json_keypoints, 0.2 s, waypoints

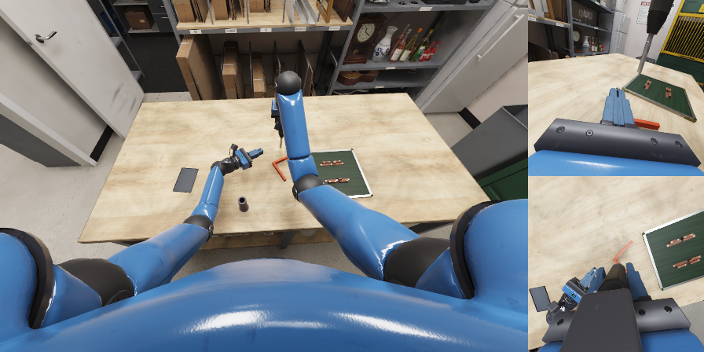R 667 -115 312, 33 -6 -94, -17 -99 0, 37. L 662 -16 134, 49 -87 -9, -87 -49 0, 2. Base. Camera 99 -4 829, 52 -3 -86, -6 -100 0
{"right": {"points": [626.8, -107.5, 424.7, 671.6, -86.6, 311.7, 661.9, -143.0, 311.9]}, "left": {"points": [603.5, 88.2, 144.7, 652.9, -21.2, 133.8, 671.8, -10.5, 133.8]}, "base": [0.0, 0.0, 0.000]}

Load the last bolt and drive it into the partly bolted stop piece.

{"right": {"points": [629.7, -63.4, 439.0, 673.9, -47.1, 326.1, 666.0, -93.7, 326.2]}, "left": {"points": [608.4, 100.9, 146.1, 659.9, -7.6, 137.8, 677.2, 2.4, 137.8]}, "base": [0.0, -0.1, 0.000]}
